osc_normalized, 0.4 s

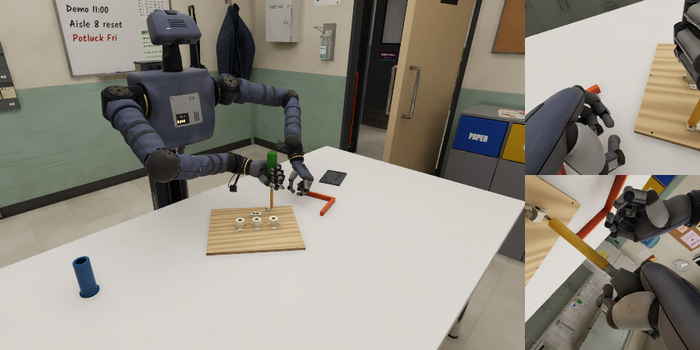R 506 122 142, 99 -13 -9, 11 98 -15, 0, tips 36 62 104, 20 35 73, 5 33 73, -9 28 68, -21 27 68. L 465 243 40, 1 -42 -91, -100 0 -1, 3, tips 18 -33 107, 18 -60 108, 6 -43 75, -10 -41 66, -22 -39 59. Camera 1186 -616 624, -66 63 -41, 69 73 0

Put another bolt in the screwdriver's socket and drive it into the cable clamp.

[0.002, 0.006, -0.002, 0.000, 0.000, 0.000, 1.00, 0.000, 0.000, 0.000, 0.000, 0.000, 0.000, 0.000, 0.000, 0.000, 0.000, 0.000, 0.000, 0.000, 0.000, 0.000, 0.000, 0.000, 0.000, 0.000, 0.000, 0.000, 0.92, 0.000, 0.000, 0.000, 0.000, 0.000, 0.000, 0.000, 0.000, 0.000, 0.000, 0.000, 0.000, 0.000, 0.000, 0.000]
